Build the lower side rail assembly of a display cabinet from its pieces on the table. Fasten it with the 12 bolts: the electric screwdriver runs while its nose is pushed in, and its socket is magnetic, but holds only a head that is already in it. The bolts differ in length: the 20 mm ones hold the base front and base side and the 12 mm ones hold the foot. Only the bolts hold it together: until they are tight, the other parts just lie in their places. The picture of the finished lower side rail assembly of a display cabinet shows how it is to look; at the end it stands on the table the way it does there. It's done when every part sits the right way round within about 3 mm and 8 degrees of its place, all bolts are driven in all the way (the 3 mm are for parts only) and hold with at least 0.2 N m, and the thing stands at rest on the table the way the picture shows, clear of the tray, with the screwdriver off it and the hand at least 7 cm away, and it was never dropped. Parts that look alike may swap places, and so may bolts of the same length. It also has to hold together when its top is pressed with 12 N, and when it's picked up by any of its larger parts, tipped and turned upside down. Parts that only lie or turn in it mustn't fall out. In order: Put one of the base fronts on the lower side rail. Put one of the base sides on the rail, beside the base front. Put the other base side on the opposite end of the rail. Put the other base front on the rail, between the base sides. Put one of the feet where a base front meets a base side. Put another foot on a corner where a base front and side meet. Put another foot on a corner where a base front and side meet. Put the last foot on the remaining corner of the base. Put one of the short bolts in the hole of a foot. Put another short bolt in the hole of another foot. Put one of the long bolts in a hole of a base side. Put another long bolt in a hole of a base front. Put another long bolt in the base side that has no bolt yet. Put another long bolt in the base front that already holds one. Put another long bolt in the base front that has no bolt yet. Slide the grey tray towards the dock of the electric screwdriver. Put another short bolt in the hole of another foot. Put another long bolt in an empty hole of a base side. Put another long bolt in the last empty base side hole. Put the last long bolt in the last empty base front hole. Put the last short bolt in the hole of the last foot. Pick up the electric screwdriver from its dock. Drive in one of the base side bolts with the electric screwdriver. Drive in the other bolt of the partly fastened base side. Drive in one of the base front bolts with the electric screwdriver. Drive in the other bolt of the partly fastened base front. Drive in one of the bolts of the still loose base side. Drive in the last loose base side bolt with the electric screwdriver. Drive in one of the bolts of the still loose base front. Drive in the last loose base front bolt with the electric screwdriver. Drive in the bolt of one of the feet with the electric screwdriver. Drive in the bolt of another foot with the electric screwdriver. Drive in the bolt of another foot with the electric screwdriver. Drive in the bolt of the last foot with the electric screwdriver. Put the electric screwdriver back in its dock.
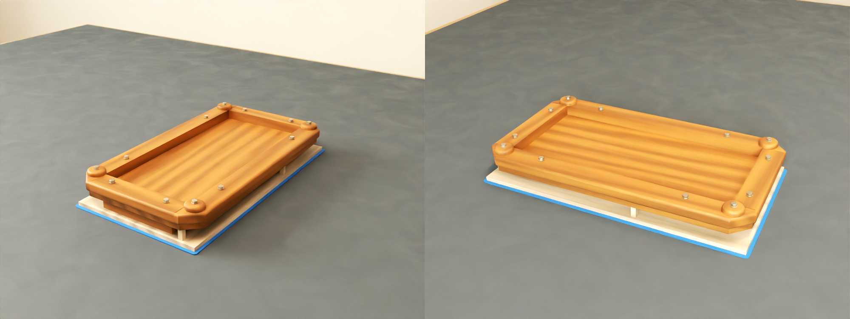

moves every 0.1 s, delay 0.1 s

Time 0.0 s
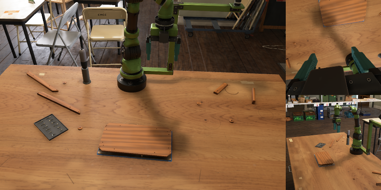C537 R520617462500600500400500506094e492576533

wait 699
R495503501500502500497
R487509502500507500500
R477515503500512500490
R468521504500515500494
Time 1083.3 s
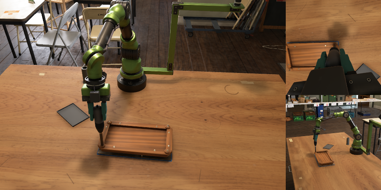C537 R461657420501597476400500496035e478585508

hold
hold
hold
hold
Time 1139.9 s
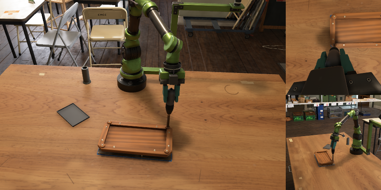C537 R531657447501597477400500494035e496577526

hold
hold
hold
hold
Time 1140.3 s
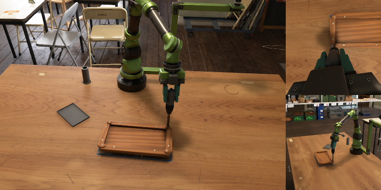C537 R531657447501597477400500494035e496577526

hold
hold
hold
hold
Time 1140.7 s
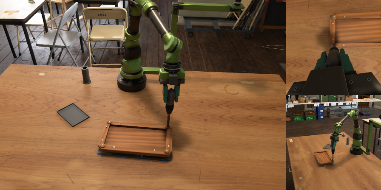C537 R531657447501597477400500494035e496577526

hold
hold
hold
hold
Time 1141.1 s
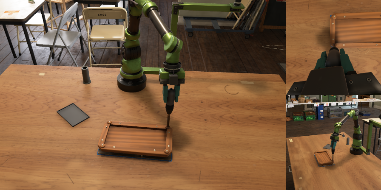C537 R531657447501597477400500494035e496577526

hold
hold
hold
hold
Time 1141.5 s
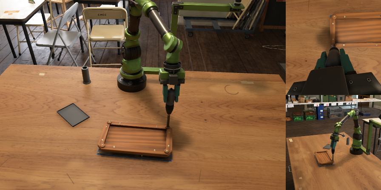C537 R531657447501597477400500494035e496577526

hold
hold
hold
hold
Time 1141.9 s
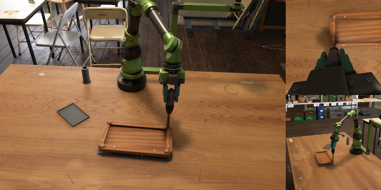C537 R531657447501597477400500494035e496577526

hold
hold
hold
hold
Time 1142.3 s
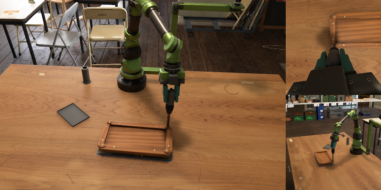C537 R531657447501597477400500494035e496577526

hold
hold
hold
hold
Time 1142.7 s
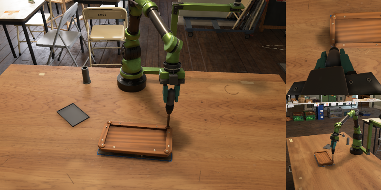C537 R531657447501597477400500494035e496577526

hold
hold
hold
hold
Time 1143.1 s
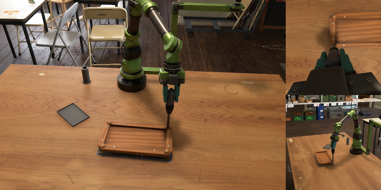C537 R531657447501597477400500494035e496577526

hold
hold
hold
hold
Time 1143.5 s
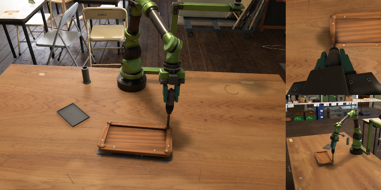C537 R531657447501597477400500494035e496577526

hold
hold
hold
hold
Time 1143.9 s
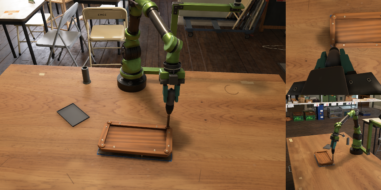C537 R531657447501597477400500494035e496577526

hold
hold
hold
hold
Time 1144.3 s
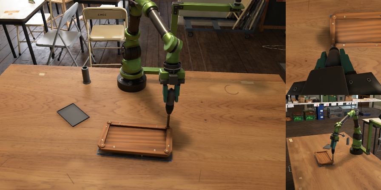C537 R531657447501597477400500494035e496577526

hold
hold
hold
hold
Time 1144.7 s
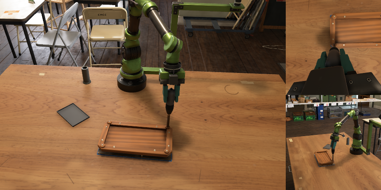C537 R531657447501597477400500494035e496577526

hold
hold
hold
hold
